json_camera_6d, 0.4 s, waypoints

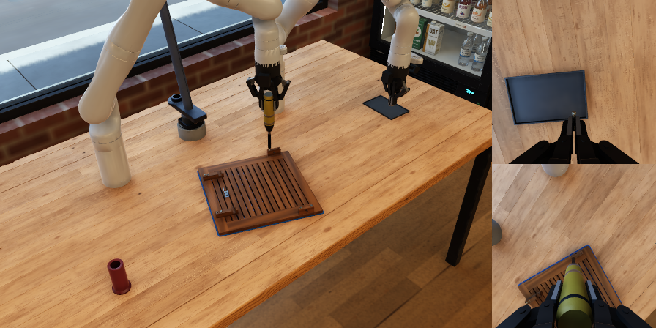R 71 -191 1559, 5 79 61, 97 12 -23, 33. L 532 -236 1825, 4 79 61, 47 52 -71, 2. Camera 1770, -4 -79 -61
{"right": {"position": [0.071, -0.191, 1.559], "rotation": [0.257, -0.602, 0.756, 0.965, 0.116, -0.235], "gripper": 0.033}, "left": {"position": [0.532, -0.236, 1.825], "rotation": [0.879, -0.315, 0.357, 0.475, 0.519, -0.711], "gripper": 0.002}}

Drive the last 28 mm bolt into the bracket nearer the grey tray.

{"right": {"position": [0.071, -0.191, 1.559], "rotation": [0.257, -0.607, 0.752, 0.965, 0.112, -0.239], "gripper": 0.023}, "left": {"position": [0.530, -0.236, 1.823], "rotation": [0.888, -0.305, 0.345, 0.459, 0.518, -0.722], "gripper": 0.000}}
